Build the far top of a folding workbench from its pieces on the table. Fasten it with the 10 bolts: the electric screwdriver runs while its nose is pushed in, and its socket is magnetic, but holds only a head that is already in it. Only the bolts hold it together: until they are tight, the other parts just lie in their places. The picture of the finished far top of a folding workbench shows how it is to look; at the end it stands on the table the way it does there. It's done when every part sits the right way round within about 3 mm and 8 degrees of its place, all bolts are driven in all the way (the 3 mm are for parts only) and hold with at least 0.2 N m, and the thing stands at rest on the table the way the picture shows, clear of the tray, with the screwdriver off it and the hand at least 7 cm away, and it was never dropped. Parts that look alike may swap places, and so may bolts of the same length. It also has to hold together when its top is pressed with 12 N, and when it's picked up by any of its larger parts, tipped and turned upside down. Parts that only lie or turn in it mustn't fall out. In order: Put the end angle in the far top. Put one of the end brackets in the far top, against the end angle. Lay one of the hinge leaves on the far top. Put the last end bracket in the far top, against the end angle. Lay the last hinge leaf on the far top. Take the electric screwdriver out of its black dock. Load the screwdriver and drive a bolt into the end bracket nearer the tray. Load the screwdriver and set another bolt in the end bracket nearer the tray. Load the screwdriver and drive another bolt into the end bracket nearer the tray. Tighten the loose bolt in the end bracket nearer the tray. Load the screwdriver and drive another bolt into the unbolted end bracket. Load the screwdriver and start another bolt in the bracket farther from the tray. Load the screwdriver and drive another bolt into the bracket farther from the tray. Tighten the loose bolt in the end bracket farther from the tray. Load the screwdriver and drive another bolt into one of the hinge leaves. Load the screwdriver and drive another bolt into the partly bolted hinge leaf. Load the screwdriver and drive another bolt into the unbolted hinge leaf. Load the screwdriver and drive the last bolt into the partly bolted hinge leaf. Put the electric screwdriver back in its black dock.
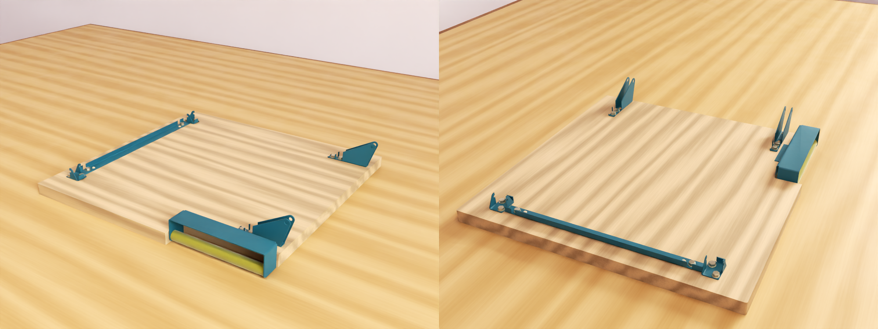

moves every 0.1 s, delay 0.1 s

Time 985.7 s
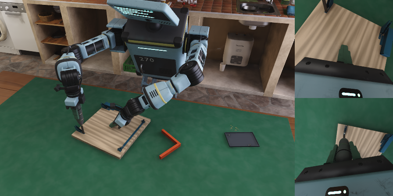C538 R412690461498600501510500600035e394646534 L447719473435574518527501596000e548644482

R500489499
R500482499
R501483500
R500487501
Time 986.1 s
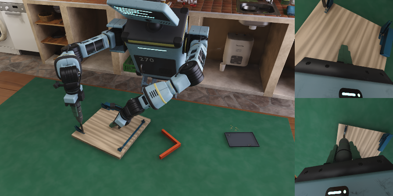C538 R412685461497600500510500600035e395644534 L447719473435574518528501596000e548644482

R500491500
R500493500
hold
hold
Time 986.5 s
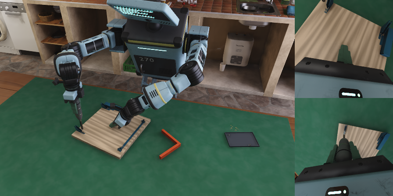C538 R412681461497600500510500600035e395641534 L447719473435574518528500596000e548644482

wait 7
R500499499
hold
hold
hold
